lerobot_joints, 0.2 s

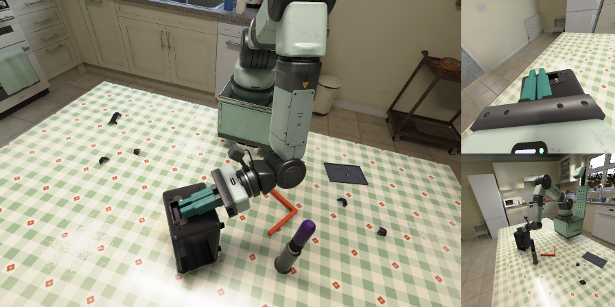R joints -17 49 4 114 -102 73 -18, 533 -48 232, 58 -77 -27, -80 -60 0, 6. Camera 764 76 651, -70 -14 -70, -28 95 9
{"j1.pos": -17.4, "j2.pos": 49.1, "j3.pos": 4.2, "j4.pos": 114.0, "j5.pos": -102.4, "j6.pos": 73.1, "j7.pos": -17.7, "grip.pos": 7}

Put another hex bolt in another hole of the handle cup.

{"j1.pos": -18.3, "j2.pos": 49.7, "j3.pos": 3.0, "j4.pos": 113.7, "j5.pos": -102.0, "j6.pos": 72.3, "j7.pos": -17.7, "grip.pos": 0}
